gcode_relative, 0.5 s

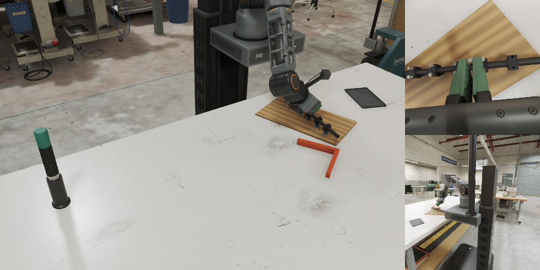R 549 -97 88, 0 77 -64, 99 -9 -11, 6. Base. Camera 1317 -970 732, -71 41 -57, 50 86 -1

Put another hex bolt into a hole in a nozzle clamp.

G91 G1 X3.7 Y-23.7 Z-16.9 A3.0 B-6.4 C-3.5 S0.0
